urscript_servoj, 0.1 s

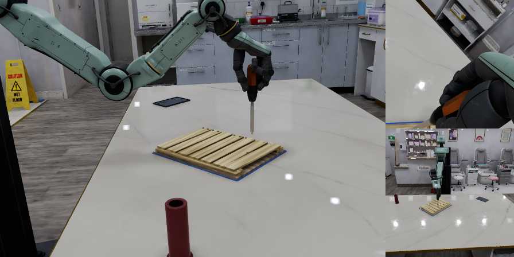R joints -7 46 85 12 -96 -18, 780 139 198, 2 -3 -100, 87 49 1, 19, tips 20 36 148, 31 73 149, 8 76 150, -14 52 67. Torso joints 527. Base. Camera 870 -999 445, -23 92 -32, 97 22 -5
servoj([-0.1146, 0.8082, 1.4915, 0.2081, -1.6748, -0.3174])
rq_move(212)
set_thumb([0.020, 0.036, 0.148])
set_index([0.031, 0.073, 0.149])
set_middle([0.008, 0.076, 0.150])
set_ring([-0.014, 0.052, 0.067])
set_torso([0.527])
set_base([0.000, 0.000, 0.0000])

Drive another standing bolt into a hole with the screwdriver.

servoj([-0.1182, 0.8077, 1.4939, 0.2078, -1.6727, -0.3138])
rq_move(245)
set_thumb([0.024, 0.075, 0.132])
set_index([0.028, 0.055, 0.142])
set_middle([0.007, 0.055, 0.140])
set_base([0.000, 0.000, -0.0001])
